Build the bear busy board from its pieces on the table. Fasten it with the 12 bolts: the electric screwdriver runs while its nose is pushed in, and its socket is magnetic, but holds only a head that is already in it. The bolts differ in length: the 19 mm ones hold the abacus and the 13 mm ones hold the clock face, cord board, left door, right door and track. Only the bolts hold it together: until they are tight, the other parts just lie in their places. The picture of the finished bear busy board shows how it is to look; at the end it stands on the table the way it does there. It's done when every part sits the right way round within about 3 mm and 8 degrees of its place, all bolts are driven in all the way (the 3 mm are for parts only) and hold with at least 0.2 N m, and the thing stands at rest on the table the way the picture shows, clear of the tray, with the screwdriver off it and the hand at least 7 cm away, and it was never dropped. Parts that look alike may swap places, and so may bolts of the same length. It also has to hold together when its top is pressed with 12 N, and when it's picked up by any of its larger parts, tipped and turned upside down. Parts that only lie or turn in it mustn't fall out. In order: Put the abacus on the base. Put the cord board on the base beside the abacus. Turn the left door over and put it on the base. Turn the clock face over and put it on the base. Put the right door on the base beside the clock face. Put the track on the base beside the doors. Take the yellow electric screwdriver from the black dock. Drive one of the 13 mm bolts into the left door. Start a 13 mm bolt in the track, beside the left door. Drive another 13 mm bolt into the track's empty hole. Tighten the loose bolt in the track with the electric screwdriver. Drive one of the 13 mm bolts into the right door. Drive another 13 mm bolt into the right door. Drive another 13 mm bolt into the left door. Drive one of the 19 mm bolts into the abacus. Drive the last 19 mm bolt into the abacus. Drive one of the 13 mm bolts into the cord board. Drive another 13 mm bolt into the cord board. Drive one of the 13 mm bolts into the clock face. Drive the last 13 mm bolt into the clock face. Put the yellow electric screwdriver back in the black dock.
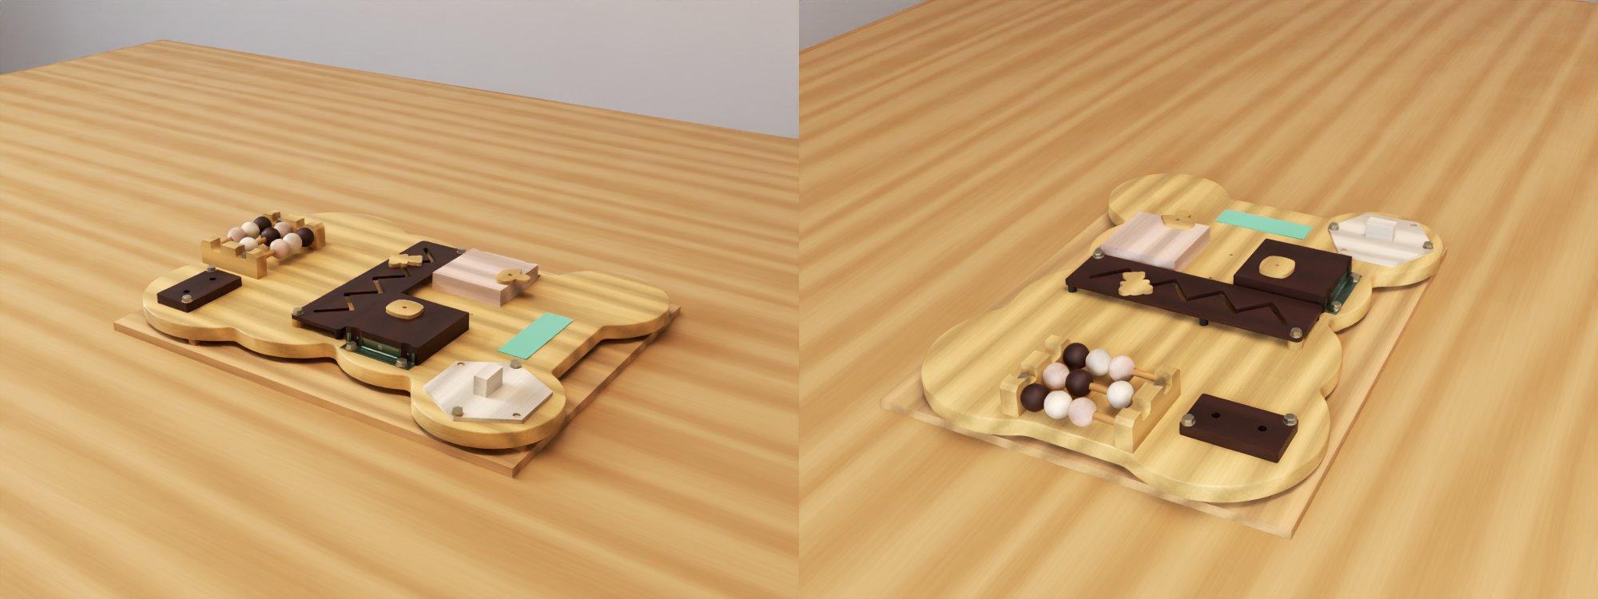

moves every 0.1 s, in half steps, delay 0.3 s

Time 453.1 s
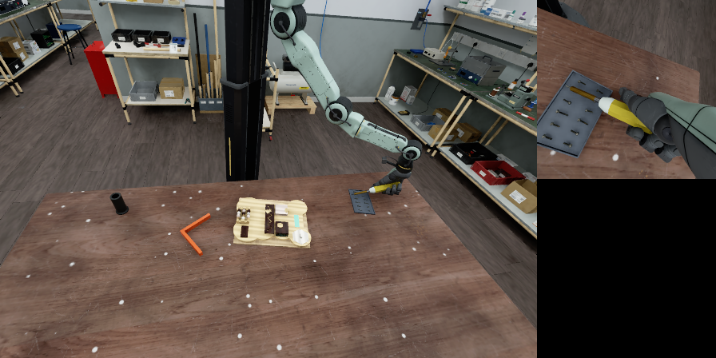C542 R656702440491576436522564573000t579615595i528542587m507539570r485537560e586621493

R511492499
R507494501
hold
hold
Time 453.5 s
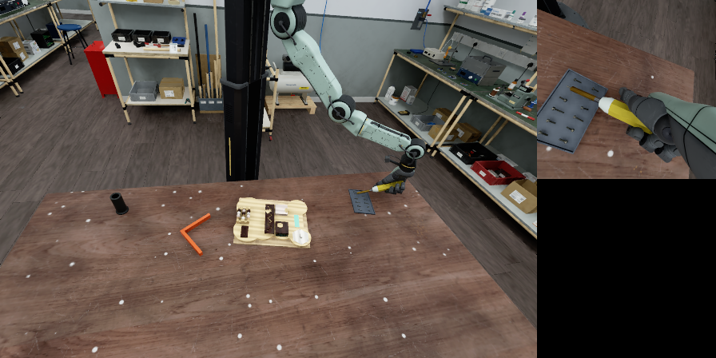C542 R659700439491577436523564574000t579615595i528542587m507539570r485537560e588618492

hold
hold
hold
hold
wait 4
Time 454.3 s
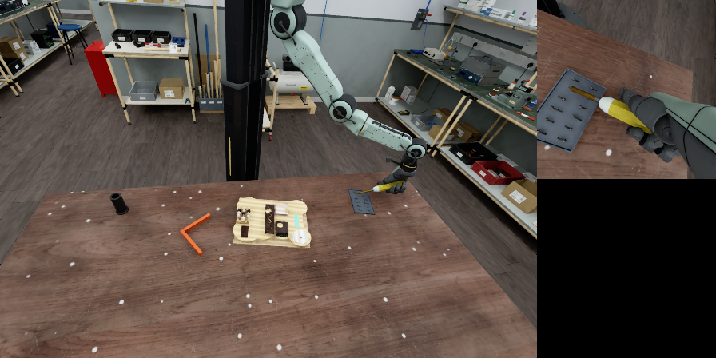C542 R659700439491577436523564574000t579615595i528542587m507539570r485537560e588618492

hold
hold
R500498500
hold
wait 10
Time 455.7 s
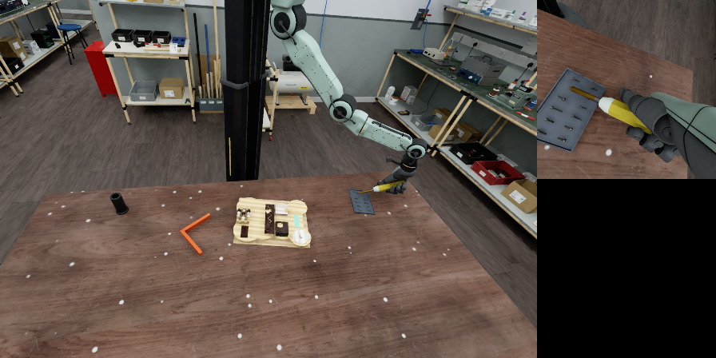C542 R659700439491577436523564574000t579615595i528542587m507539570r485537560e589618492

hold
hold
hold
hold
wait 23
